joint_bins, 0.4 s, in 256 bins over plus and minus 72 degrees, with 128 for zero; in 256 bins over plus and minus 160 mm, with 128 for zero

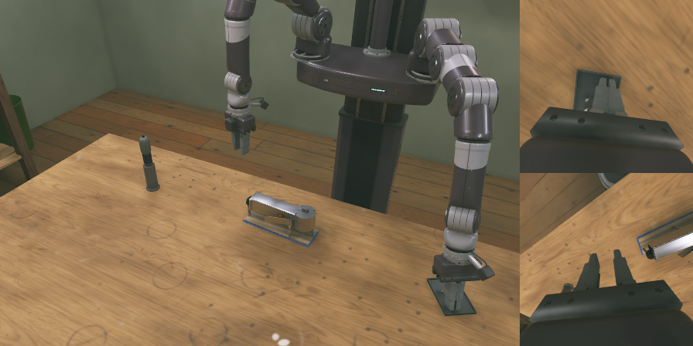R joints 19 41 24 113 -2 2 2, 353 -291 173, 0 0 -100, 32 95 0, 28. L joints 24 97 -12 74 -31 5 -141, 526 411 19, 25 16 -95, 54 -84 0, 4. Torso joints 848. Base. Camera 1330 327 861, -72 -40 -56, -48 88 -1

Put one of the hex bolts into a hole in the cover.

128 128 128 128 128 128 128 76 128 128 128 129 123 127 133 2 128 128 128 128
